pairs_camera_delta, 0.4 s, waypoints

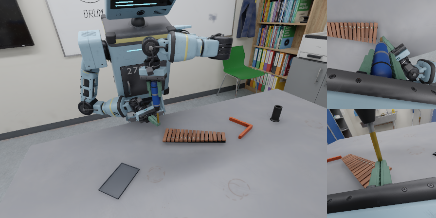R -31 74 888, 62 46 -63, -78 35 -51, 1. L -38 -71 795, 7 87 49, -96 -8 28, 34. Base. Camera 585, -7 -87 -49

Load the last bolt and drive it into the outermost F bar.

R: position x=+0 y=+1 z=+0 rotation rx=+0.1 ry=-0.1 rz=+0.1 grip=+14 | L: position x=+0 y=-1 z=-1 rotation rx=+0.2 ry=-0.2 rz=+0.4 grip=-14 | base forward=+0 left=+0 turn_left=+0.0
